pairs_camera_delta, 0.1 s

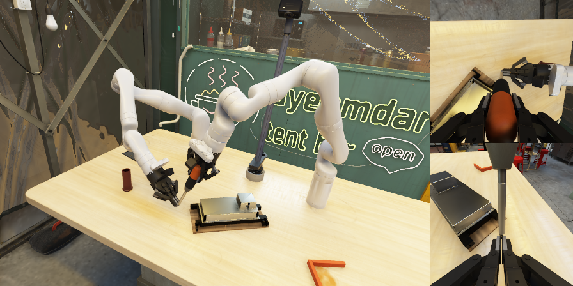R -162 233 992, 60 78 -15, -58 30 -76, 2. L -66 109 870, -40 71 58, -71 -64 29, 35. Camera 1484, 8 -91 -42

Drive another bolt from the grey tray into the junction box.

R: position x=+0 y=+0 z=+0 grip=-2 | L: position x=+0 y=+0 z=+2 rotation rx=+0.1 ry=+0.0 rz=+0.1 grip=-9
